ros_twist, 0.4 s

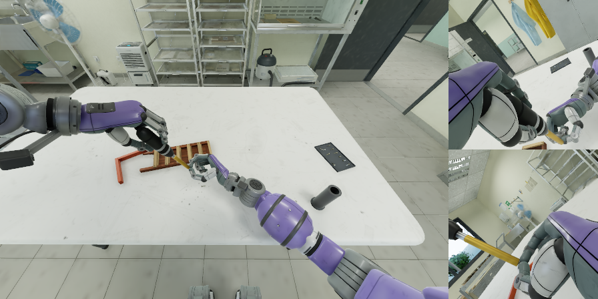R 435 121 889, -14 99 -3, 97 14 18, 0, tips 17 38 106, 19 51 108, 7 43 70, -10 41 62. L 407 161 1046, 18 -32 -93, -45 81 -37, 22, tips 15 -24 124, 23 -62 125, 5 -61 126, -10 -43 56. Base. Head 0 50. Camera 164 0 1308, 64 0 -77, 0 -100 0

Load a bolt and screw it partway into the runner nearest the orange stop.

right_twist: {linear: {x: 0.000, y: 0.000, z: 0.000}, angular: {x: 0.00, y: 0.00, z: 0.00}}
right_gripper: {position: 0.006}
right_thumb: {thumb_x: 0.000, thumb_y: -0.015, thumb_z: 0.001}
right_index: {index_x: -0.004, index_y: 0.027, index_z: 0.000}
right_middle: {middle_x: 0.000, middle_y: 0.000, middle_z: 0.004}
right_ring: {ring_x: 0.000, ring_y: 0.000, ring_z: 0.004}
left_twist: {linear: {x: 0.000, y: 0.000, z: 0.000}, angular: {x: 0.00, y: 0.00, z: 0.00}}
left_gripper: {position: 0.007}
left_thumb: {thumb_x: 0.000, thumb_y: 0.000, thumb_z: 0.000}
left_index: {index_x: 0.000, index_y: 0.000, index_z: 0.000}
left_middle: {middle_x: 0.000, middle_y: 0.000, middle_z: 0.000}
left_ring: {ring_x: 0.000, ring_y: 0.000, ring_z: 0.000}
cmd_vel: {linear: {x: 0.000, y: 0.000}, angular: {z: 0.000}}
head: {pan: 0.00, tilt: 0.00}
